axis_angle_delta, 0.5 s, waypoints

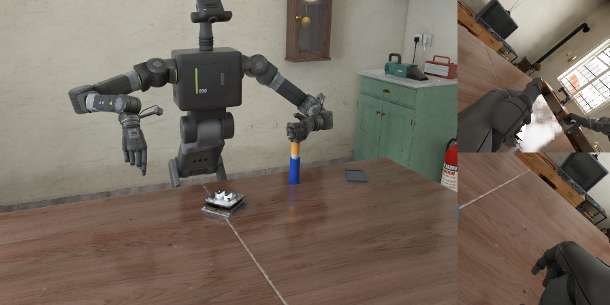R 500 -367 152, 0 1 -100, 100 2 0, 30, tips 16 16 124, 15 78 125, 6 44 74, -10 40 66, -22 39 59. L 428 174 228, -24 -97 0, -97 24 -1, 0, tips 64 -95 80, 23 -61 91, 5 -55 86, -12 -57 91, -32 -69 91. Base. Camera 1864 -495 671, -90 29 -33, 31 95 -2

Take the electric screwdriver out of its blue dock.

right position: -0.1 0.0 0.0; gripper: 3.0; thumb: 0.0 0.0 0.0; index: 0.0 0.0 0.0; middle: 0.0 0.0 0.0; ring: 0.0 0.0 -0.1; little: 0.0 0.0 0.0
left position: 0.4 -0.7 0.0; rotation: -0.44 0.81 0.39 0.6; thumb: -0.6 -0.3 -0.1; index: 0.0 0.4 -0.6; middle: 0.0 0.2 -0.2; ring: 0.0 0.4 -0.5; little: 0.1 0.8 -0.5
base: 0.0 0.0 0.0
